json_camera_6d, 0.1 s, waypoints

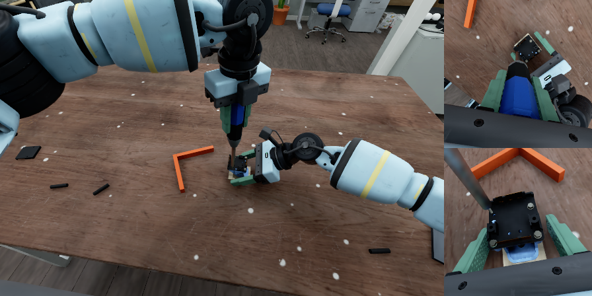R 45 66 590, -81 30 50, 14 -74 66, 75. L 28 -53 433, 0 67 74, 88 -35 31, 33. Base. Head 8 48. Camera 1261, 0 -67 -74
{"right": {"position": [0.045, 0.066, 0.590], "rotation": [-0.570, -0.604, -0.556, 0.137, -0.738, 0.661], "gripper": 0.075}, "left": {"position": [0.028, -0.053, 0.433], "rotation": [-0.467, -0.656, 0.593, 0.884, -0.348, 0.311], "gripper": 0.033}, "base": [0.000, 0.000, 0.000], "head": [0.138, 0.839]}

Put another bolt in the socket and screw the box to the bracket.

{"right": {"position": [0.045, 0.066, 0.589], "rotation": [-0.570, -0.604, -0.557, 0.137, -0.738, 0.661], "gripper": 0.038}, "left": {"position": [0.028, -0.054, 0.431], "rotation": [-0.466, -0.658, 0.592, 0.885, -0.346, 0.311], "gripper": 0.000}, "base": [0.000, 0.000, 0.000], "head": [0.133, 0.841]}
